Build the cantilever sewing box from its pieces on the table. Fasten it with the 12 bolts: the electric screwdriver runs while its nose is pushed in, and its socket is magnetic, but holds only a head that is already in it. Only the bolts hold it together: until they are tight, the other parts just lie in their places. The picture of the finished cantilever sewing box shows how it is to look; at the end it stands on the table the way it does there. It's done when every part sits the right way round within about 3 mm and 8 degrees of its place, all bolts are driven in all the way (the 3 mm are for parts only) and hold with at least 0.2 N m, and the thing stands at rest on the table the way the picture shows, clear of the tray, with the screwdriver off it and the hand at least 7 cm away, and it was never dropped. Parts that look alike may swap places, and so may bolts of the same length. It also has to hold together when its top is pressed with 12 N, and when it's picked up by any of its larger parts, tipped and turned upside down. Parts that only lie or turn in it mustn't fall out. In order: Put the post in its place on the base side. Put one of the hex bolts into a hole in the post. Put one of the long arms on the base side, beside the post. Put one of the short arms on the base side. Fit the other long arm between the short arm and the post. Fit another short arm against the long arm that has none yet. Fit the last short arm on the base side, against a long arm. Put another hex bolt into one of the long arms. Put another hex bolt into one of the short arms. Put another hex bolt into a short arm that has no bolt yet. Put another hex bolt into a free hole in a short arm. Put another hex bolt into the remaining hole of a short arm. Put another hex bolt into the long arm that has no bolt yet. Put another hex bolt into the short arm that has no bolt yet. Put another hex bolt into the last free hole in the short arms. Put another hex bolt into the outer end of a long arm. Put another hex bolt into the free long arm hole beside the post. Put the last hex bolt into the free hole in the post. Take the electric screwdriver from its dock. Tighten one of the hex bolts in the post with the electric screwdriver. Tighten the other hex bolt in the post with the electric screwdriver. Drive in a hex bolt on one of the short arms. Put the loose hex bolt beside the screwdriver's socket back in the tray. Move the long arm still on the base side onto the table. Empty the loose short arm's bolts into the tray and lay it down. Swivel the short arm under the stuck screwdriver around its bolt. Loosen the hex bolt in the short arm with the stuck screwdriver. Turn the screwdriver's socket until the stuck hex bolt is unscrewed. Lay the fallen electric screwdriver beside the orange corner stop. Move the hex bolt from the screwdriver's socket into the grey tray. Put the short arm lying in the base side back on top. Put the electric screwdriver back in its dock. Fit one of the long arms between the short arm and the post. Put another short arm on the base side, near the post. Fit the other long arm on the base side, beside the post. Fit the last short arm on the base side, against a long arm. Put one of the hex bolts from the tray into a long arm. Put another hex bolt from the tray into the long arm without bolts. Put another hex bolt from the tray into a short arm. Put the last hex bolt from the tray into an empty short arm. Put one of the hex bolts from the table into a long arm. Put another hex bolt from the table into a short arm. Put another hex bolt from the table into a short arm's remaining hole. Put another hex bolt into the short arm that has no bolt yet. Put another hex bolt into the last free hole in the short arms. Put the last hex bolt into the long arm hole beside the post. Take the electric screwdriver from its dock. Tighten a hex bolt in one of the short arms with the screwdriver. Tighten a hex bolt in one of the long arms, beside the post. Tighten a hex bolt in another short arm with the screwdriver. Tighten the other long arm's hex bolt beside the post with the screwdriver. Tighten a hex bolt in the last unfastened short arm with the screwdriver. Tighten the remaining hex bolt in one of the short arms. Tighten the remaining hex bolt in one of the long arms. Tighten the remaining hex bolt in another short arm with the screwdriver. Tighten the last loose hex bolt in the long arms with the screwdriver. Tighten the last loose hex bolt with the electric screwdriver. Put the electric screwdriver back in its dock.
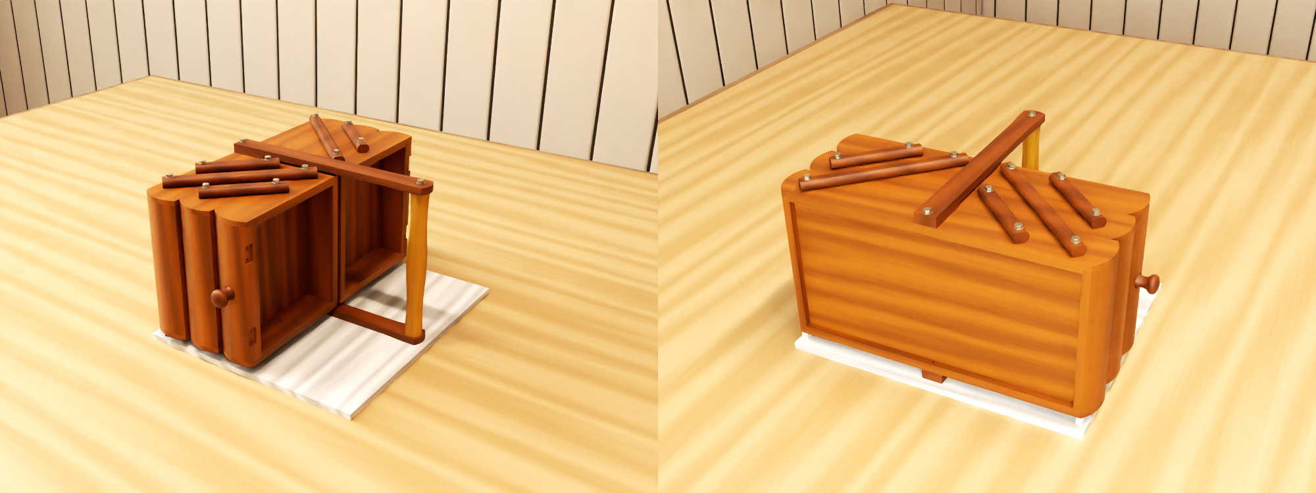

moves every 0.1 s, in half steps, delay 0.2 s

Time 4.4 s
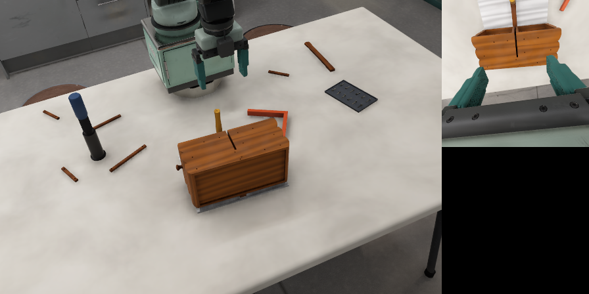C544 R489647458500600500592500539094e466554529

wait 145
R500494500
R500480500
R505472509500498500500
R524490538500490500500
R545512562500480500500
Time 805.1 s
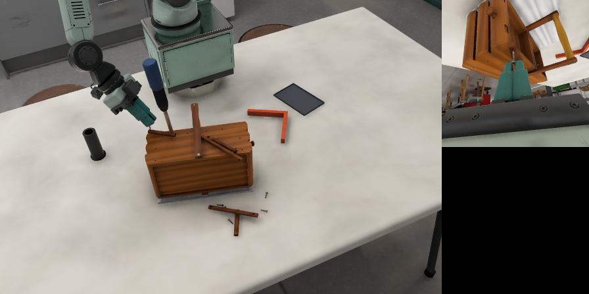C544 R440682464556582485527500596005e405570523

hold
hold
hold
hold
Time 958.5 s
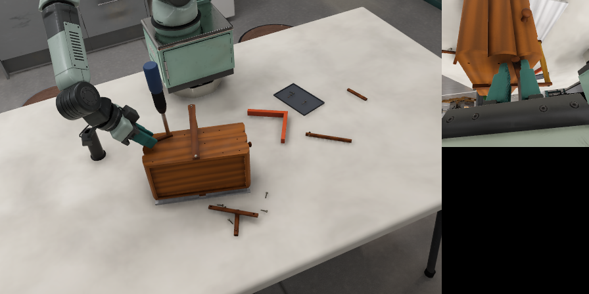C544 R439689454552582526454500589020e399595505

hold
hold
hold
hold
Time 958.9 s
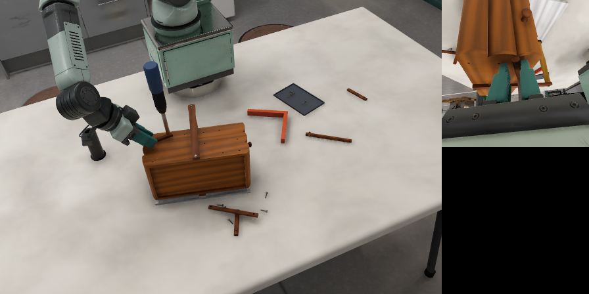C544 R439689454552582526454500589020e399595505

hold
R500500500500504500500
R500500503500506500500
R498500504500508500500
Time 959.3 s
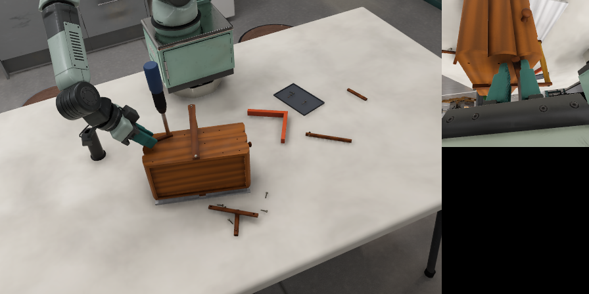C544 R439689454552582526455500589020e399594505

R498500504500508500500
R498500504500508500500
R498500504500508500500
R498500504500510500500
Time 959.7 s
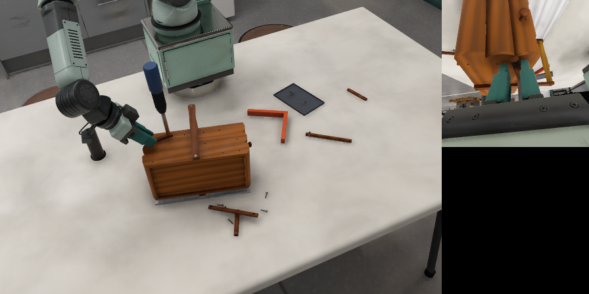C544 R439689455553582523460500592020e398593507

R500500503500510500500
R499500501500508500500
R497500503500508500500
R498500504500508500500
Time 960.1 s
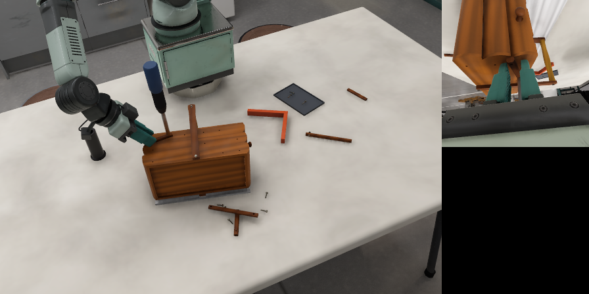C544 R439689455555582519467500594020e397592509

R498500504500508500500
R498500504500508500500
R498500504500510500500
R498500504500510500500
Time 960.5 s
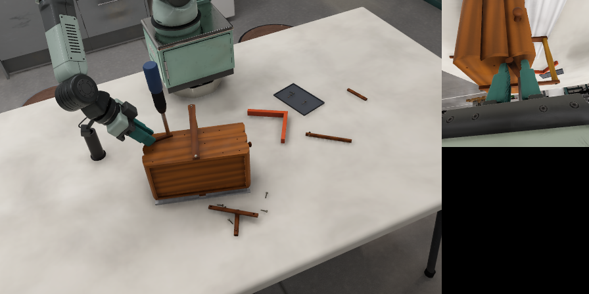C544 R438689456556582515472501596020e396590510

R498500504500508500500
R500500503500508500500
R500500503500508500500
R498500504500508500500
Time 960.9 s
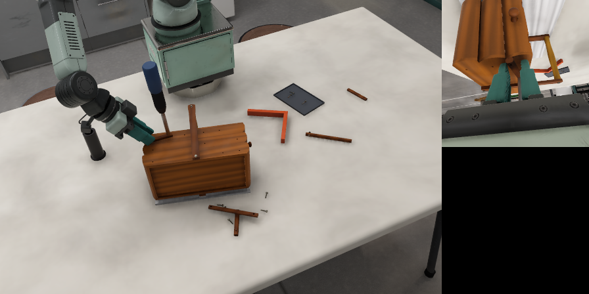C544 R438689457557582511479501598020e395589512

R498500504500508500500
R498500504500510500500
R501500504500510500500
R501500504503508500500
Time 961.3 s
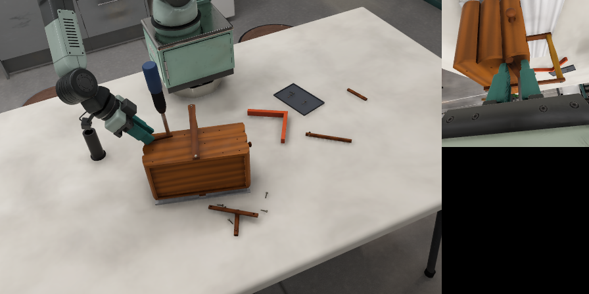C544 R438689457557582508486501599020e395587514

R500500503501508501500
R498500504500508500500
R498500504500508500500
R500500503500508500500
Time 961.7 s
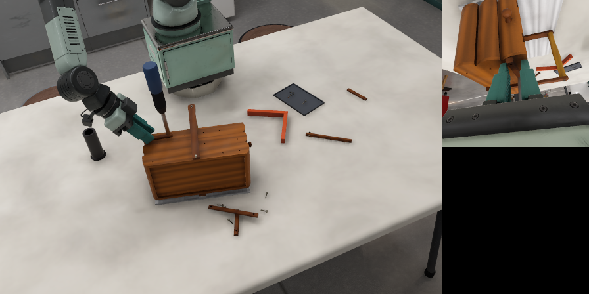C544 R438689458557582504492500600020e394586516

R500500503500508500500
hold
hold
hold
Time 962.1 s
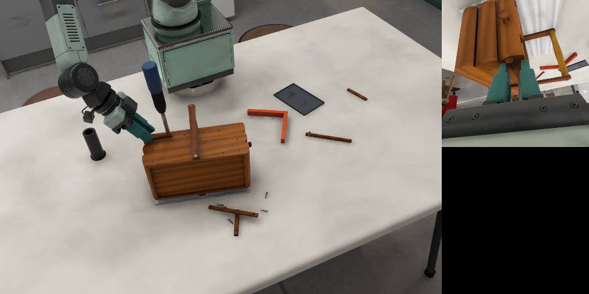C544 R438689459558582501498500600020e394585517

hold
hold
hold
Re491506505
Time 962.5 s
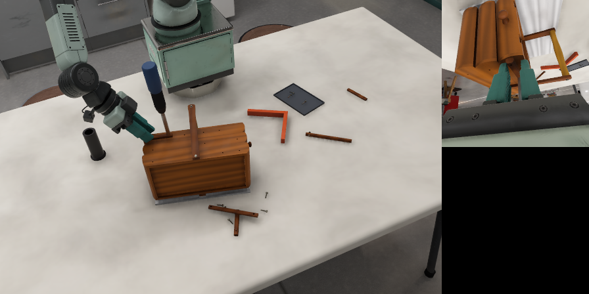C544 R438689459558582501498500600020e394585517

hold
hold
hold
hold
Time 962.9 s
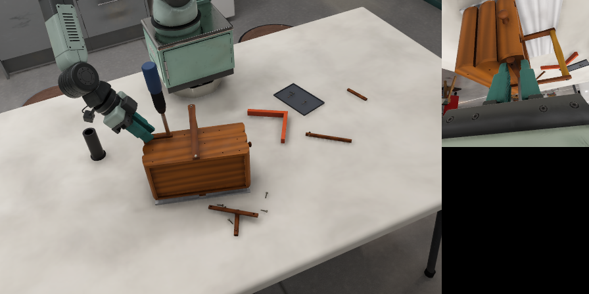C544 R438689459558582501498500600020e393586517

hold
hold
hold
R500500503500504500500
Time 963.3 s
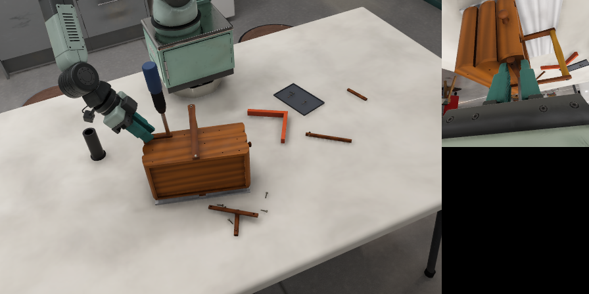C544 R438689459558582501498500600020e393586517

R500498506500508500500
R501498504500508500500
R500500503500508500500
R500500503500508500500
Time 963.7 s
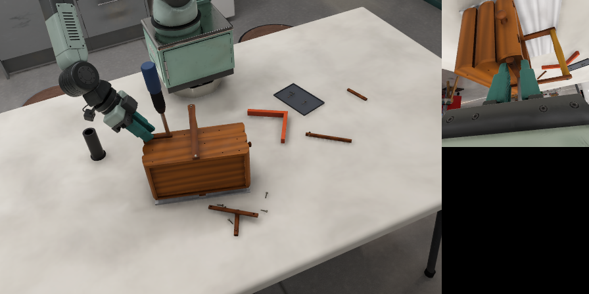C544 R438689460558582498502500600020e393585519

R500500503500508500500
R500500506500508500500
R500500506500510500500
R500500506501510499500
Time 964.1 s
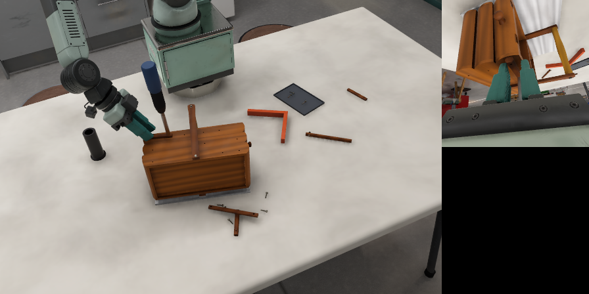C544 R438689460557582495508501600020e392584520

R501500504500508500500
R501500504500508500500
R501500504500508500500
R501500504501508501500
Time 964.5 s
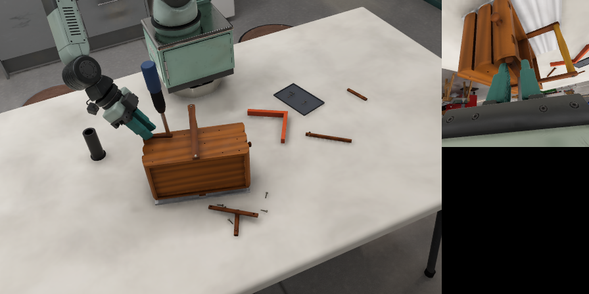C544 R438689461557582491515501599020e392582522

R501500504503508500500
R500500506501508499500
R500500506500510500500
R501500504500510500500
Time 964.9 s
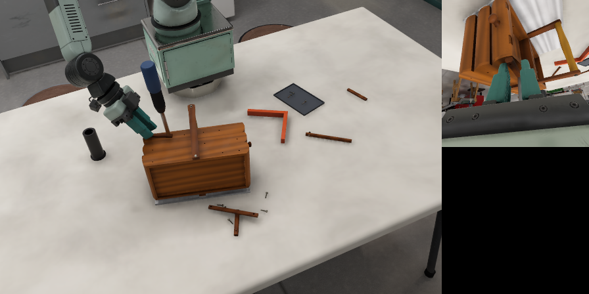C544 R438689462556582488521500598020e392581523

R501500504500508500500
R501500504500508500500
R503500506501508499500
R503500506501508499500
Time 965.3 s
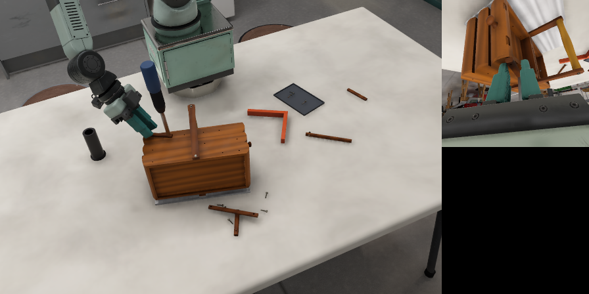C544 R438689462555582483528501596021e391580525

R503500506501508501500
R501500504501508501500
R500500506500508500500
R500500506500510500500
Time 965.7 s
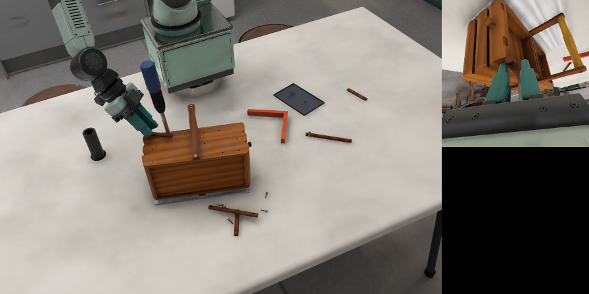C544 R439689463554582480534500594020e392579526

R501500504501508499500
R503500503501504499500
hold
R501500501
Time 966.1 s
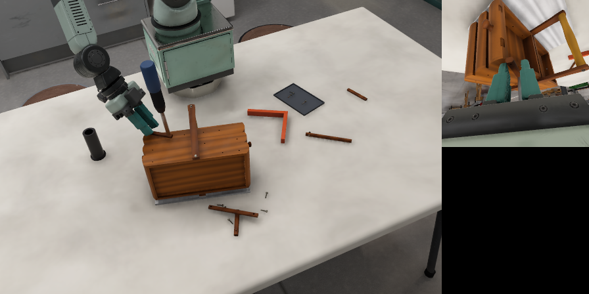C544 R439689464553582477540500592020e391579528

hold
hold
hold
Re478516512
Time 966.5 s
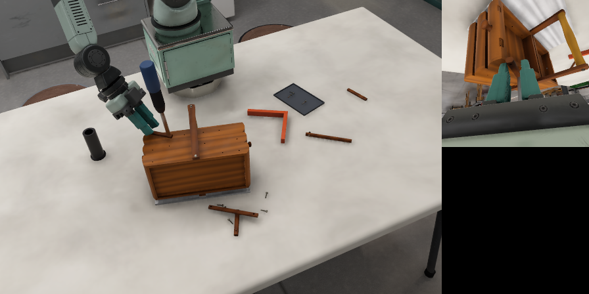C544 R439689464553582477540500592020e391579528

hold
hold
hold
hold
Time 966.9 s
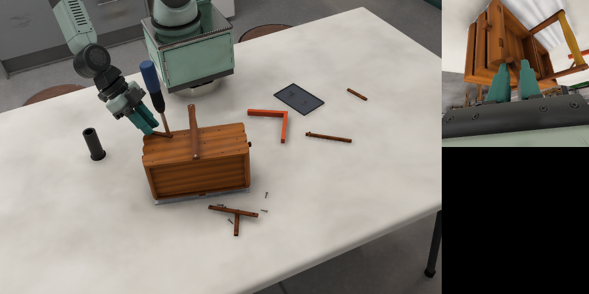C544 R439689464553582477540500592020e388581529

hold
hold
hold
R500500500500502500500
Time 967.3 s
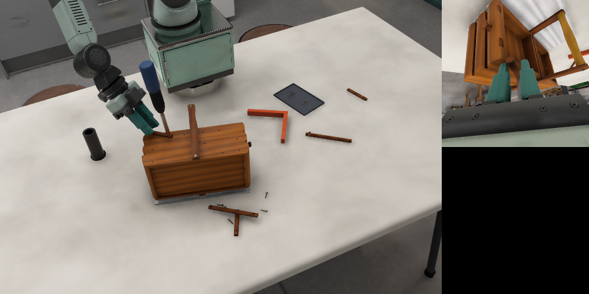C544 R439689464553582477540500592020e388581529

R500500503500506500500
R501500504500510500500
R501500504500510500500
R501500504500508500500
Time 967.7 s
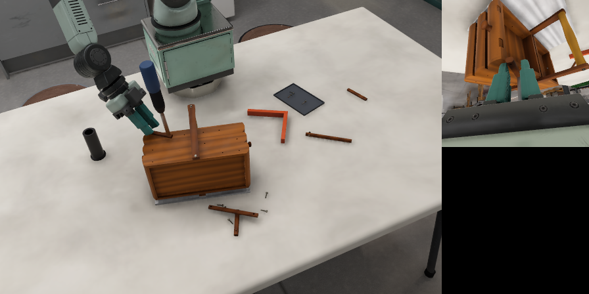C544 R439689464552582475543500590020e389580530

R501500504500508500500
R503500503500510500500
R503500503500510500500
R503500506500508500500
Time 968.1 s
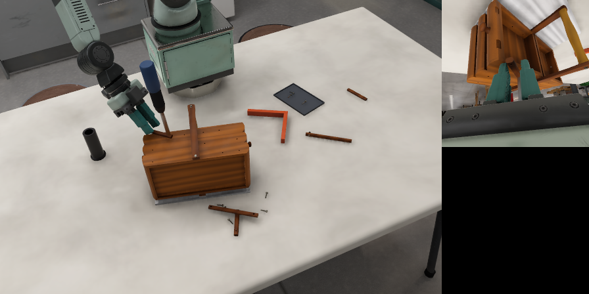C544 R439689465550582471549500587020e389579531

R503500506500508500500
R503500506501508499500
R503500503501510499500
R503500503501510501500
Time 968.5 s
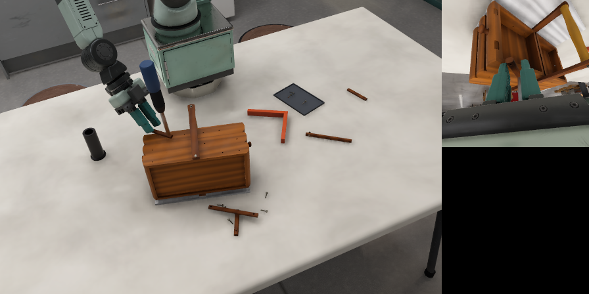C544 R440689466548582468555501583020e389578532

R503500503501508501500
R503500503500508500500
R504500504500510500500
R503500506500510500500
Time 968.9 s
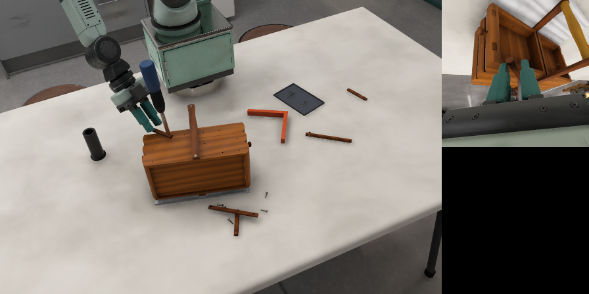C544 R440689466545582465561500579020e389577532

R503500506501508499500
R504500504501508499500
R504500504500508500500
R503500503500506500500
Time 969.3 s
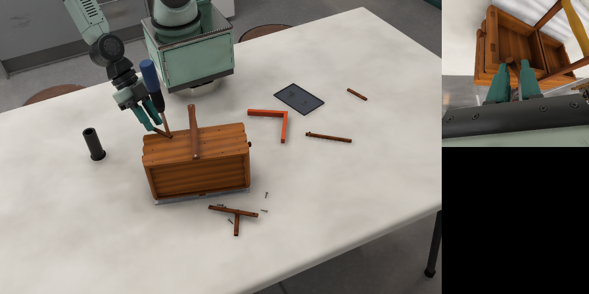C544 R440689467543582462567500575020e390577533

hold
hold
hold
hold
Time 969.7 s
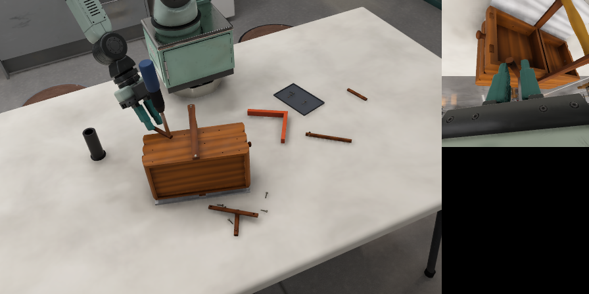C544 R441689467541582460569501572020e390576533

hold
hold
hold
hold
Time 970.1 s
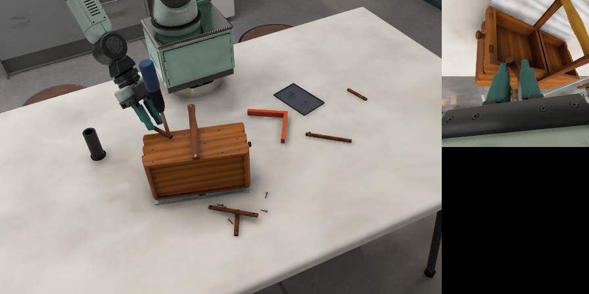C544 R441689468541582460569500572020e390576533

hold
hold
hold
hold
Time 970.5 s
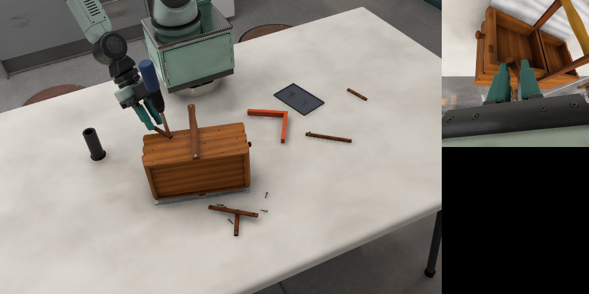C544 R441689468541582460569500572020e390576533

hold
R501500501500502500500
R504500502500506500500
R504500502501508501500
